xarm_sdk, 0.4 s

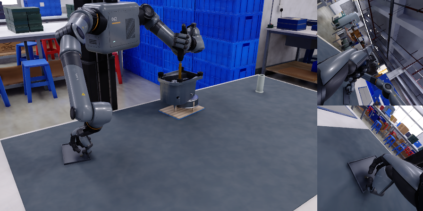R 418 -555 14, -1 0 -100, -100 2 1, 1, tips 18 34 107, 25 59 109, 6 44 75, -13 40 67. L 491 -101 405, -55 -80 25, -83 56 -6, 0, tips 68 -95 79, 24 -33 67, 6 -30 60, -12 -28 54. Base. Camera 1235 -1138 613, -56 73 -39, 79 61 0
right.set_servo_cartesian([418.1, -554.6, 13.9, 179.5, 0.0, -91.2])
right.set_gripper_position(9)
right.move_thumb(17.6, 33.9, 107.4)
right.move_index(25.0, 58.9, 108.9)
right.move_middle(5.6, 44.0, 74.5)
right.move_ring(-13.1, 40.3, 66.6)
left.set_servo_cartesian([491.4, -101.0, 405.2, -12.6, -74.9, 68.4])
left.set_gripper_position(0)
left.move_thumb(67.7, -95.0, 79.1)
left.move_index(23.8, -32.6, 66.8)
left.move_middle(5.6, -30.2, 60.5)
left.move_ring(-12.3, -28.4, 53.9)
base.move(0.0, 0.0, 0.0)

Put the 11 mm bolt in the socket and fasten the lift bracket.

right.set_servo_cartesian([419.0, -554.8, 1.6, 179.8, -0.3, -90.7])
right.set_gripper_position(11)
right.move_thumb(17.7, 33.9, 107.4)
right.move_index(24.5, 58.4, 108.9)
right.move_middle(5.6, 44.0, 74.6)
right.move_ring(-13.2, 40.3, 66.7)
left.set_servo_cartesian([490.8, -101.2, 406.1, -12.6, -75.3, 68.4])
left.move_thumb(67.0, -95.0, 78.9)
left.move_index(23.8, -35.1, 63.0)
left.move_middle(5.6, -33.5, 58.3)
left.move_ring(-12.3, -30.6, 49.5)
base.move(0.0, -0.1, 0.0)
